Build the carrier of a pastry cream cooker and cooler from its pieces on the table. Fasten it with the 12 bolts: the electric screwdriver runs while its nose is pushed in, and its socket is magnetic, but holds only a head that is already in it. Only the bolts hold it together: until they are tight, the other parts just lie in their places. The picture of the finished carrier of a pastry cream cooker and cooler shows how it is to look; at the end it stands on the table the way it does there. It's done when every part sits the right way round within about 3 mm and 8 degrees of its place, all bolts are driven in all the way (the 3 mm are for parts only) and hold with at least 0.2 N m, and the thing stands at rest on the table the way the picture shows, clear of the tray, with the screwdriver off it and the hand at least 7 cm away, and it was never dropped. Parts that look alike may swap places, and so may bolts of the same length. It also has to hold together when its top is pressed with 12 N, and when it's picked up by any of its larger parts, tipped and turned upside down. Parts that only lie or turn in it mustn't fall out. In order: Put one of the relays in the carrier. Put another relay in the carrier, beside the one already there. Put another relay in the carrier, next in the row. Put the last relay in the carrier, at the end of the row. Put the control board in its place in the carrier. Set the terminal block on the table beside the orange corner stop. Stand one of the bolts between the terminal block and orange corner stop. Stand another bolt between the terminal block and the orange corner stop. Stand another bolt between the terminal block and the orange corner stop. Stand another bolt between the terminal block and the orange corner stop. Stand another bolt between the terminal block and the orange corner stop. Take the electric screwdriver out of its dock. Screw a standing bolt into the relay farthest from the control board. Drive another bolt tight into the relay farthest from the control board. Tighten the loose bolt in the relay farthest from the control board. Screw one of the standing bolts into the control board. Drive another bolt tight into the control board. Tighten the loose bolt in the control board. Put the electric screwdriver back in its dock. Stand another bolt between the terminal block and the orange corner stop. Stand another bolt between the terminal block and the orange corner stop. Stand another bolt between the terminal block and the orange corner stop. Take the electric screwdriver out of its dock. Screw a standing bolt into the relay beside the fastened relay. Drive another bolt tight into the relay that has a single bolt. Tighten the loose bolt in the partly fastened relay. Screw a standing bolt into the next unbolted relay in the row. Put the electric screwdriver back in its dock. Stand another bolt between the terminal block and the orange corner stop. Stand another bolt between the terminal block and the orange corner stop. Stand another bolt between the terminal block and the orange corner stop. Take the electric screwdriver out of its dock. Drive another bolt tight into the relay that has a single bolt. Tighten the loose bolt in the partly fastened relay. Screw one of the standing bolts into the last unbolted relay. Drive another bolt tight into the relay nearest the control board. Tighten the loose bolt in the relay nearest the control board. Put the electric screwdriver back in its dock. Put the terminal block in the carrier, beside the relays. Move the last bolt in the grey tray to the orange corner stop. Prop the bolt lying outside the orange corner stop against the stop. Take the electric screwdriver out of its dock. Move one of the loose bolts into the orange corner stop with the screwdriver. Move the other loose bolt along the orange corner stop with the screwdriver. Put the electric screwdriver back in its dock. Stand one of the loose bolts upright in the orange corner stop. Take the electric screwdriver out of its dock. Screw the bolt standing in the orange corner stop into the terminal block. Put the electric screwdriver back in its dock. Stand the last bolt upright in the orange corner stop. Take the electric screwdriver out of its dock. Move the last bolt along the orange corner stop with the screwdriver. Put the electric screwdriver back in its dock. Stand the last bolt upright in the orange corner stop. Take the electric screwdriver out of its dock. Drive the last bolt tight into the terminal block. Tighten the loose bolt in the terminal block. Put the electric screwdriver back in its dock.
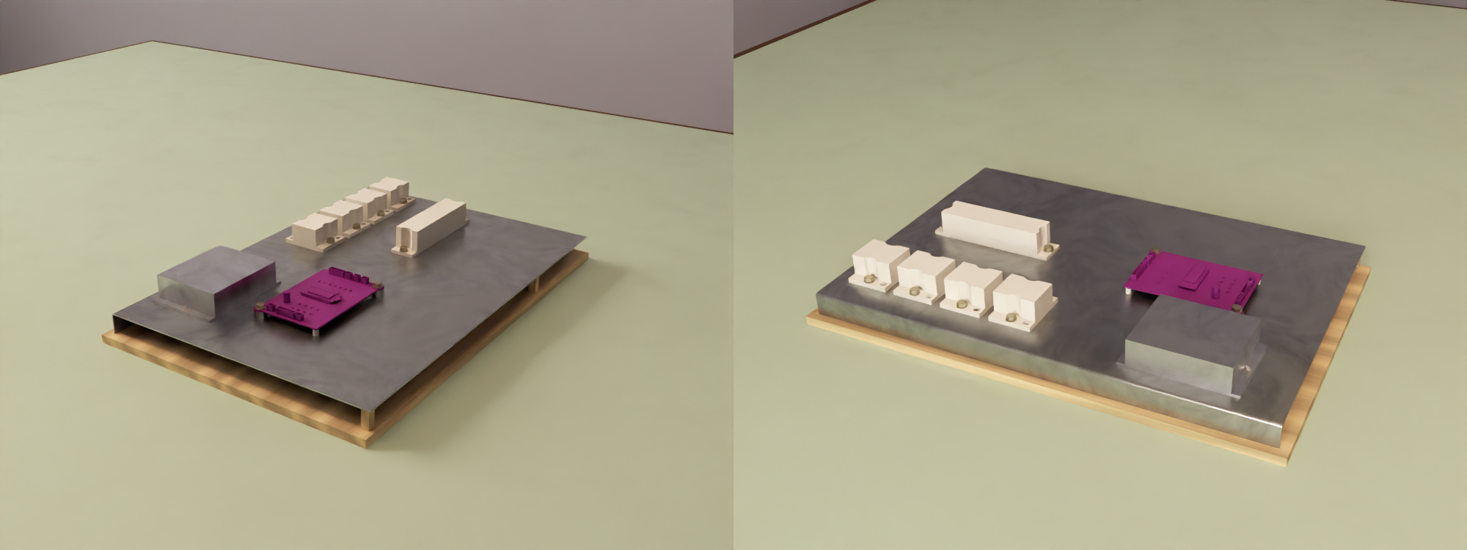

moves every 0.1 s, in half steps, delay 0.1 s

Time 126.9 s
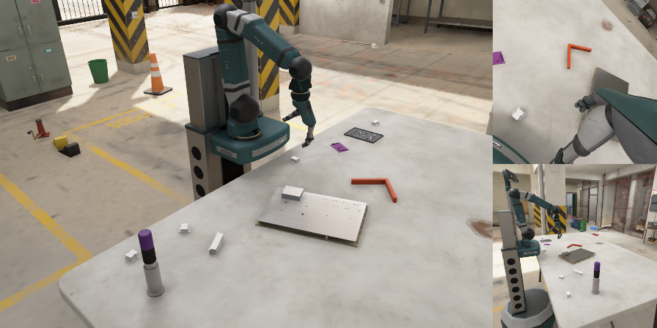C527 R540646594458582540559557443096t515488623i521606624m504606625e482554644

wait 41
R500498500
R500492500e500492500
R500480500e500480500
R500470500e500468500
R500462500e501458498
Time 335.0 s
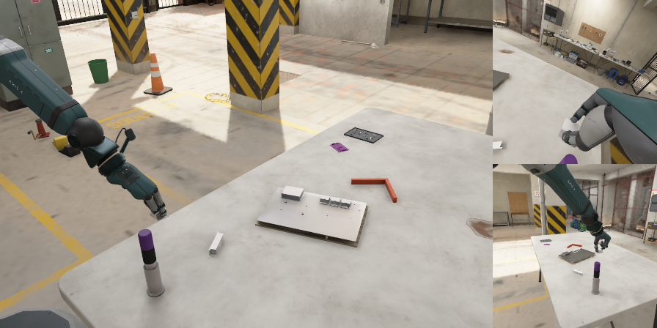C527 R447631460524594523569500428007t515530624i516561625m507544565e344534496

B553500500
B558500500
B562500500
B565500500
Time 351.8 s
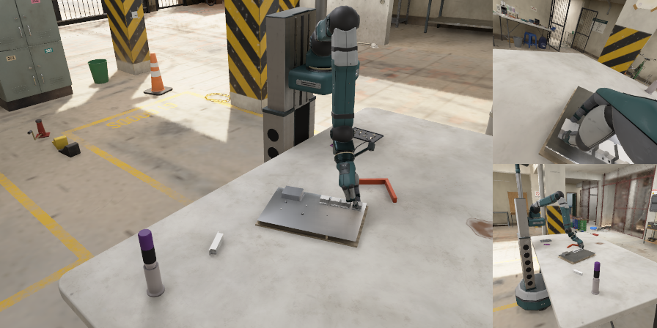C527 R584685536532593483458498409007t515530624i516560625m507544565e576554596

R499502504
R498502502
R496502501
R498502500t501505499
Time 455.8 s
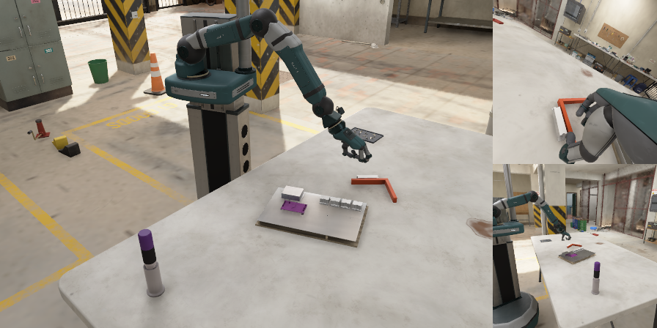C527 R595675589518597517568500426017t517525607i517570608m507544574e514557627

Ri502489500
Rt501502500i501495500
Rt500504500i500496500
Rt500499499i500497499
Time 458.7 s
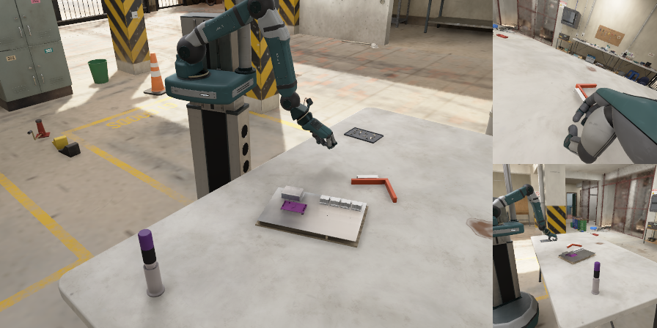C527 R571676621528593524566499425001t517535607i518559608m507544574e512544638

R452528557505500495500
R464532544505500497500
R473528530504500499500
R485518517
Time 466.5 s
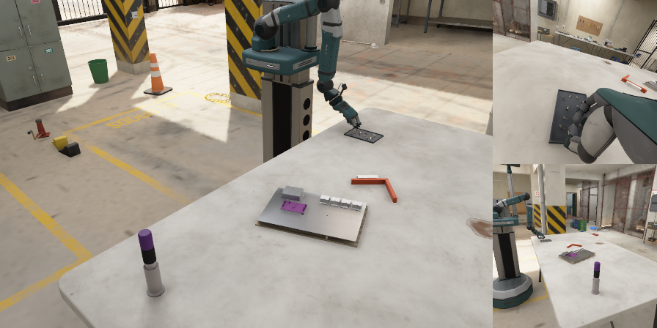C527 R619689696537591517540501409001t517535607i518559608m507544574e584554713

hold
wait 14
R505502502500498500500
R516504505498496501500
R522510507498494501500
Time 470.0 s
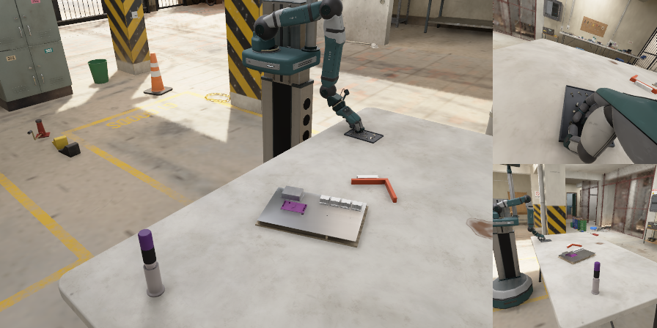C527 R623696698536592518544500410001t518535606i518559608m507544574e587560713

hold
hold
hold
hold
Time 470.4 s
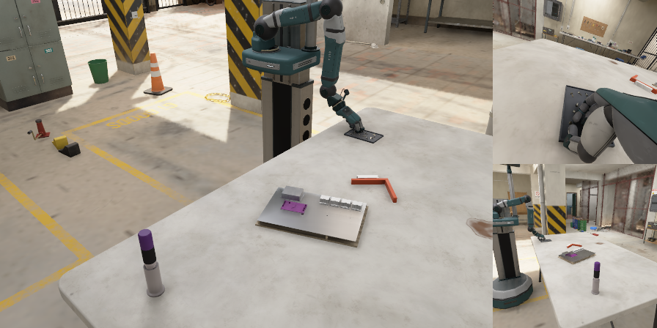C527 R623696698536592518544500410001t518535606i518559608m507544574e587560713

hold
hold
hold
hold
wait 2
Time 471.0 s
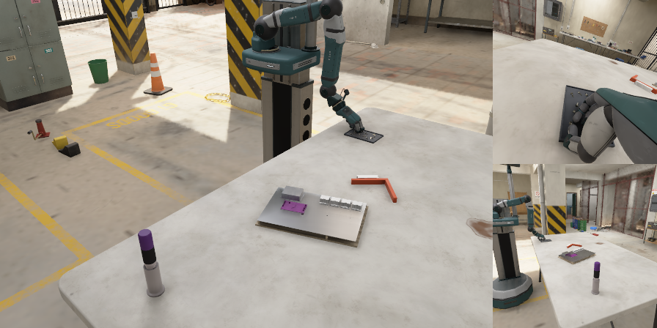C527 R623696698536592518544500410001t518535606i518559608m507544574e587560713

hold
Rt500504500i501495500
hold
Rt500504500i501495500
Ri500495500
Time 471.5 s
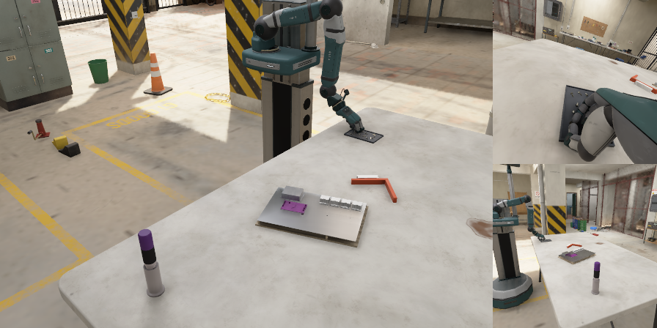C527 R623696698536592518544500410000t518538606i519554608m507544574e587561713

hold
Rt500503500
Rt500504500
Rt500501499i501498499
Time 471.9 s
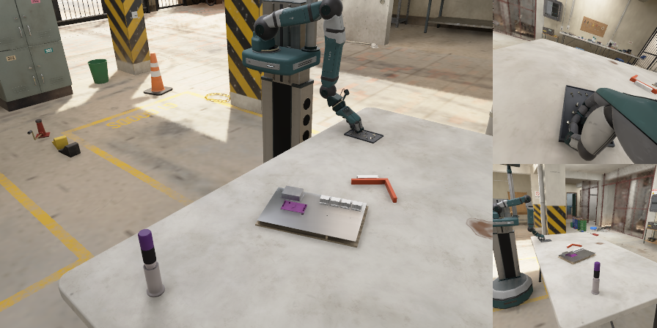C527 R623696698536592518544500410000t518539607i519552609m507544574e587561713

Ri501497498m500500497
R499498498
R500494500m500500497
R500490500m500500497
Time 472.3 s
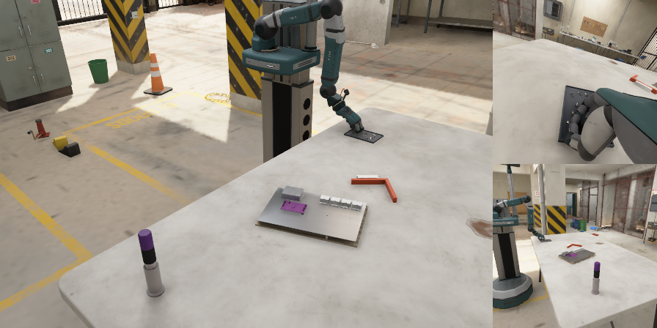C527 R623695697536592518544500410000t518538606i520551608m507544571e587560713

R500486500t500502499
R500480500
R500478500m500500499
R500480500
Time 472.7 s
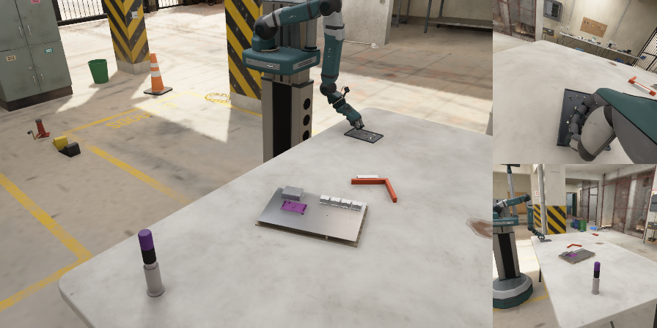C527 R623692697536592518544500410000t518538606i520551608m507544569e586557714

R500486500
hold
hold
hold
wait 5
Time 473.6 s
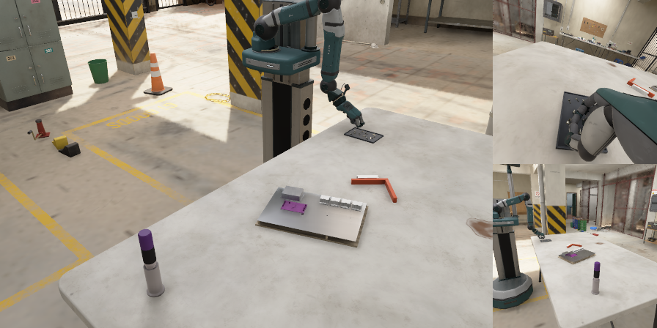C527 R623689697536592518544500410000t518538606i520551608m507544569e585554715

hold
hold
Rt501502499
hold
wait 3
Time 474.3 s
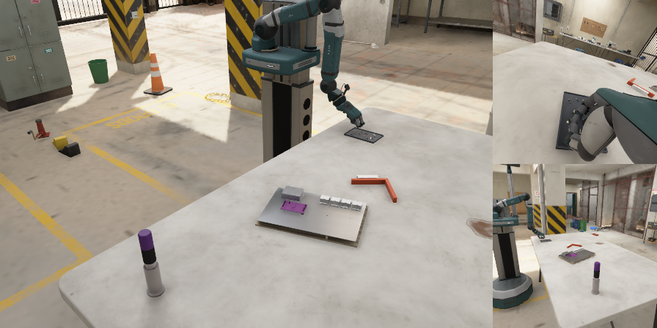C527 R623689697536592518544500410000t518538606i520551608m507544569e585554715

hold
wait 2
R502492487500502500500
R507482462499506498500
R512474437498510496500
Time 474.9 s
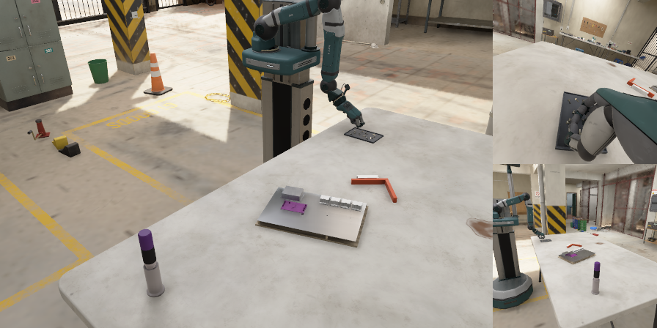C527 R623689696536592518544500410000t518538606i520551608m507544569e585554714

R517468415497514495500
R515472402498514496500
R512482397498516496500
R505490393495516496500
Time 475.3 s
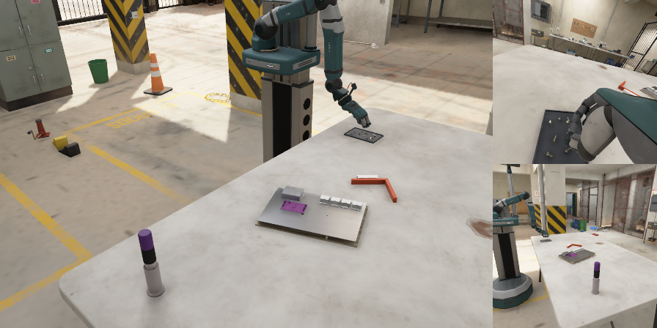C527 R627683679540591513535498406000t518538606i520551608m507544569e580551710

R501494394495516496500i500499499
R497498395496516497500
R493498395496514497500
R489500393496514497500
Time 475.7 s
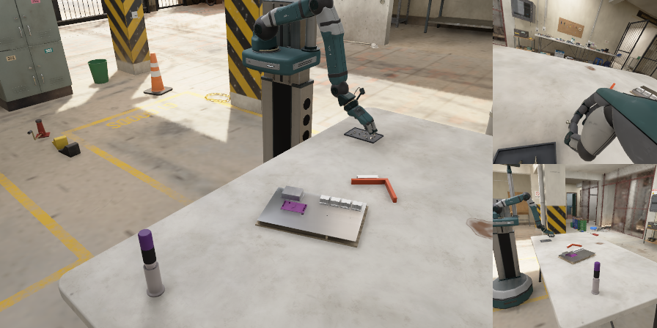C527 R628682656544590506524495403000t518538606i519551608m507544569e575555703

R486500390496514497500i500498499
R484502391496514497500
R482502392496514497500
R480500396496514497500
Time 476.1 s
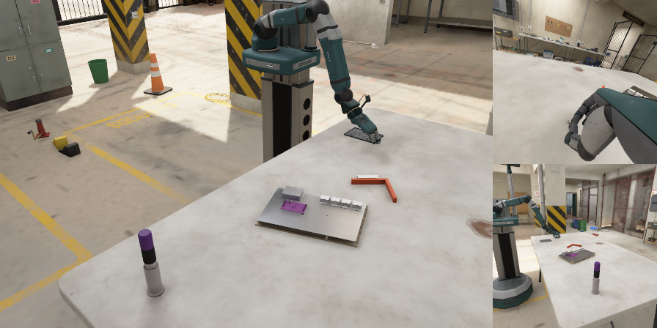C527 R626682630546589499512493401000t518539606i519551608m507544569e569564694

R479498398496514497500
R474498398496512497500
R469500397496512497500
R464506397495514496500
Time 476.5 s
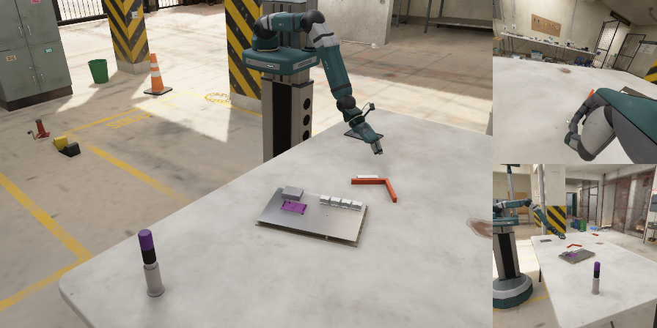C527 R622682608547588493503491400000t518539606i519551608m507544569e563574688

R460514401495512496500
R459520413495510498500
R465524424495510498500
R474526446
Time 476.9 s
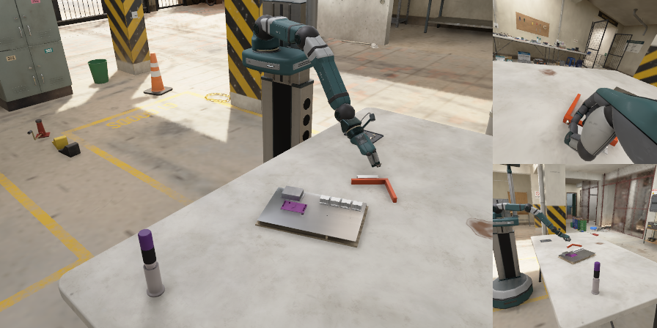C527 R615685587548587487494488401000t518539606i519551608m507544569e558591684

R484528474497504499500
R493522495
R497512499
hold
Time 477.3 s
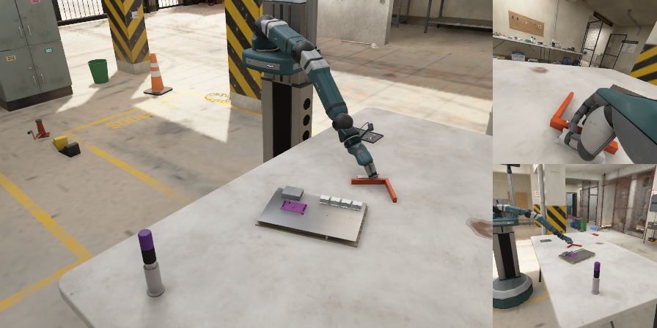C527 R612690582548586485491487401000t518539606i519551608m507544569e556599684

hold
hold
hold
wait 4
Rt500503498
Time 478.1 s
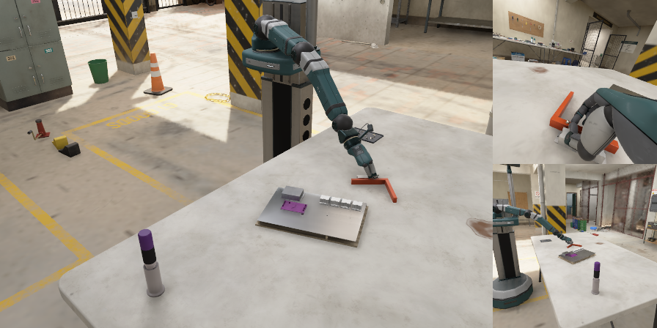C527 R612690582548586484491487401000t518539606i519551608m507544569e556600684

hold
hold
hold
hold
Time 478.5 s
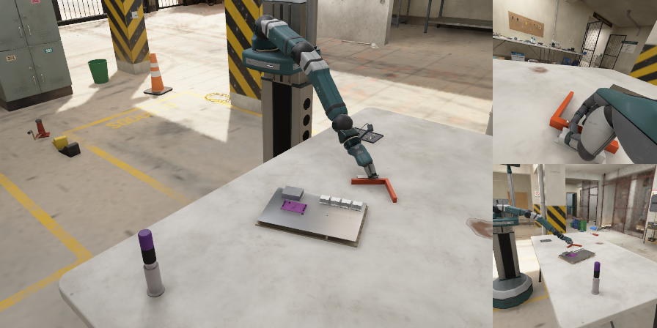C527 R612690582548586484491487401000t518539606i519551608m507544569e556600684

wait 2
R500504500
R501506502
hold
R500500500500500500500
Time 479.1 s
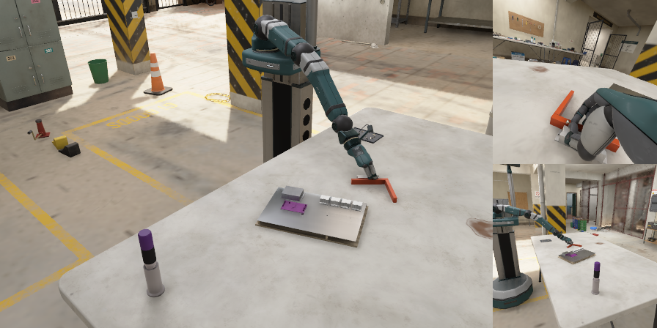C527 R612691582548586484491487401000t518539606i519551608m507544569e556601685

hold
hold
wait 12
Rt500501499i500499500
Rt500499500i500501500
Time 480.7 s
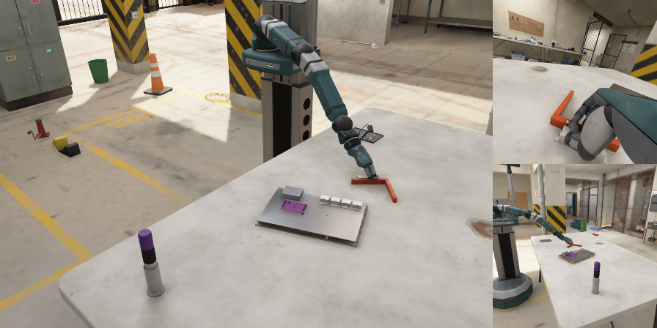C527 R612691582548586484491487401000t518539606i519551608m507544569e556601685

Rt500497500i500502500
Rt500497500i500503500
Rt500499500i499505500m500500502
Rm500499503
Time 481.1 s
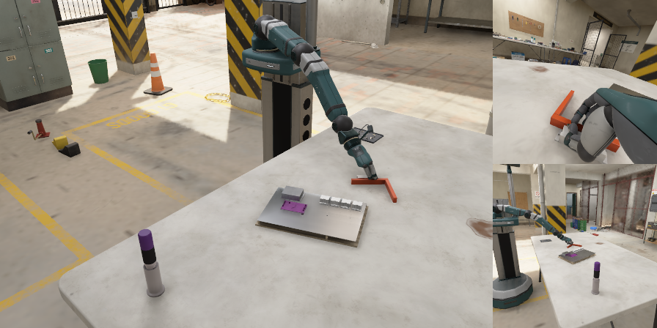C527 R612691582548586484491487401000t518537606i519553608m507544569e556601685

Rm500499503
Rt499501500m500500502
Rm499500502
Rt500499500i500501500
Rt500494501i499506500m500500502
hold
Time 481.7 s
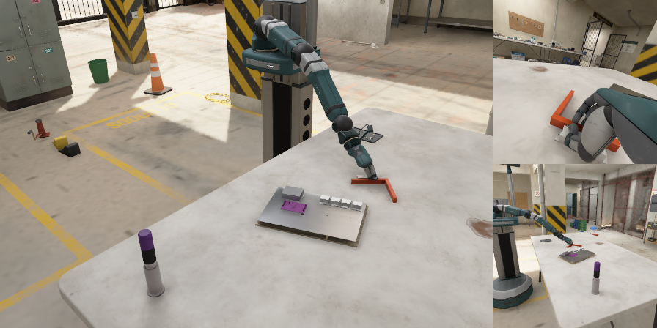C527 R612691582548586484491487401000t518537606i518557608m506543573e556601685

Rt500496500m500501501
Rt500498500
hold
hold
R499492503
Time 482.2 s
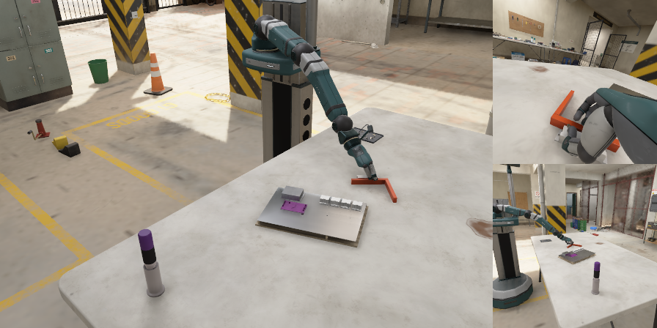C527 R612691582548586484491487401007t518532606i518563608m506544574e556601685

R497482508
R496476518
R494474528
R493480526
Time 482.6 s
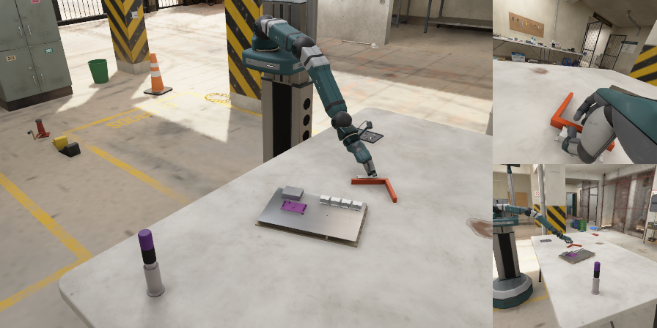C527 R612687585548586484491487401007t518531607i518563608m506544574e557594684

hold
hold
hold
hold
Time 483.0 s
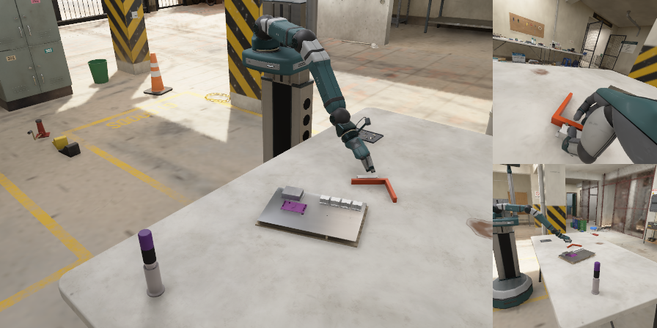C527 R611685587548586485492487401007t518531607i518563608m506544574e557587684

hold
hold
hold
R500498500500500500500
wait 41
R500498504t500502500i500498500
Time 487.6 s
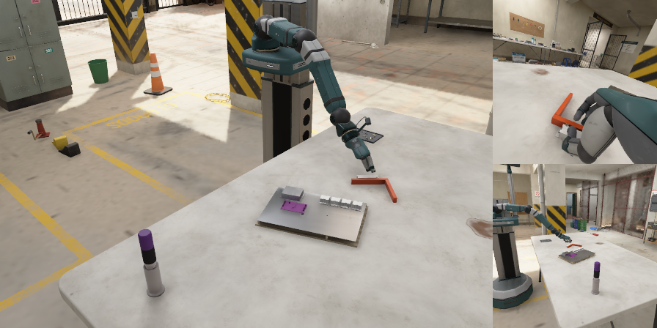C527 R611685587548586485492487401007t518531607i518563608m506544574e557587684

R500486522501498502500t500505498i501495498m500500499
R502470542505496504500t501511495i502489495m500500497
R502464564505494506500t502516491i503485491
R502470582505492506500i502488493m500500497
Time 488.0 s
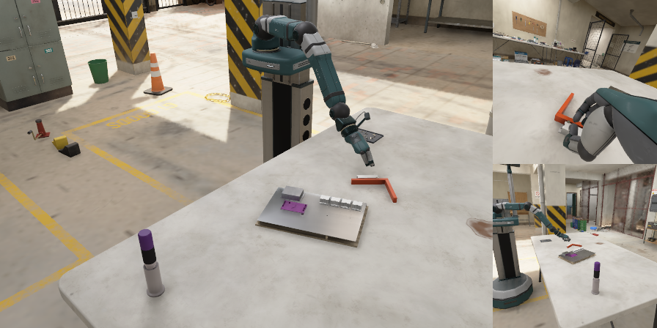C527 R611680596546588488495489401000t519541603i520553604m506544572e558575685

R502482591507492505500t501507497i501494498m500500497
R500494595508490507500t499494503i499506505m500500502
R499500598508490507500t499493503m500499504
R498502600508490507500m500499504
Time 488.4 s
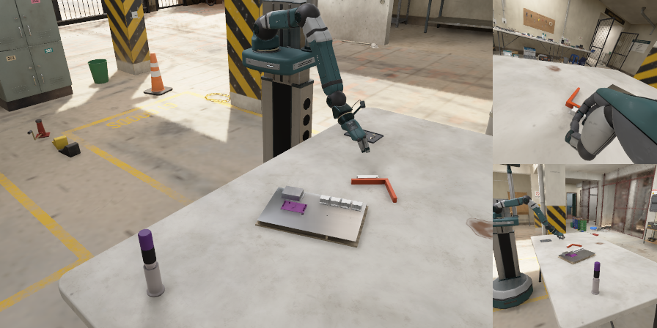C527 R610678616543590495502493400000t518538605i519556607m506543572e560560690

R498504600507490505500i499503501m500500502
R498506596507490505500t500499501
R499512584505490506500
R498520573505490506500
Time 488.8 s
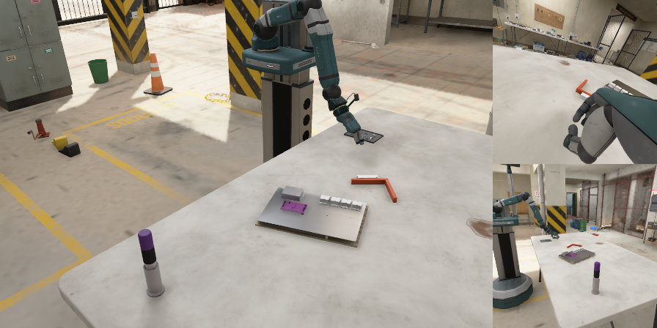C527 R609679634540592501508497400001t518535606i518559608m506543574e562554693

R497524556505494504500
R497520538504496503500
R499512519
hold
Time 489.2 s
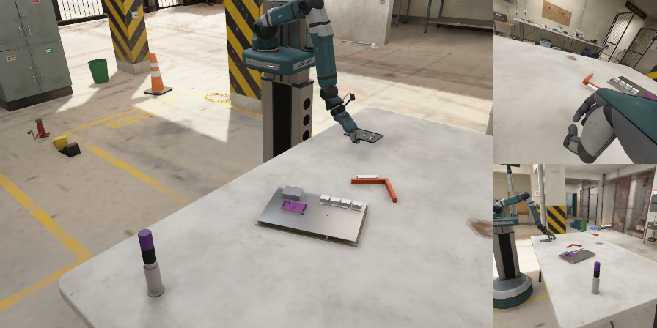C527 R608683644537593505513500401001t518535606i518559608m506543574e565553695

R501500502
hold
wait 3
B499500500
B491500500
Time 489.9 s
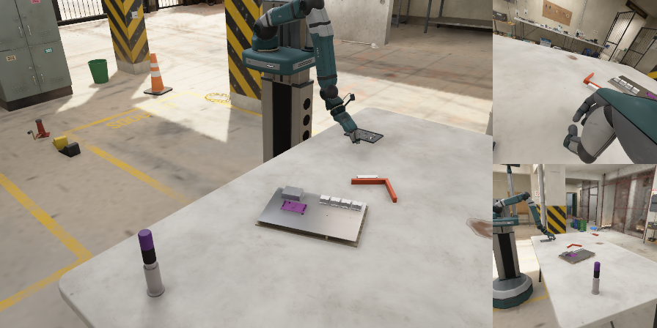C527 R608684645537593505513500401001t518535606i518559608m506543574e565553695

B477500500
B462500500
B451500500
B444500500
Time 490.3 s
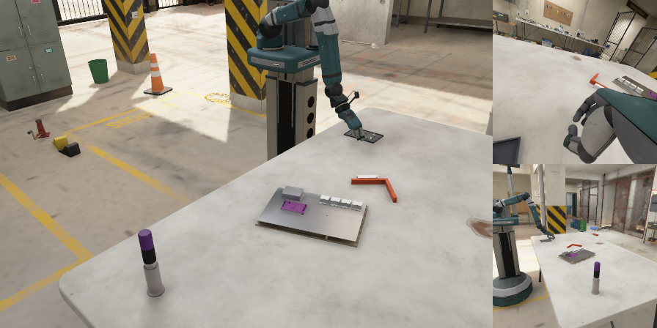C527 R618684656537593505513500401001t518535606i518559608m506543574e575553706

B442500500
B446500500
B454500500
B466500500
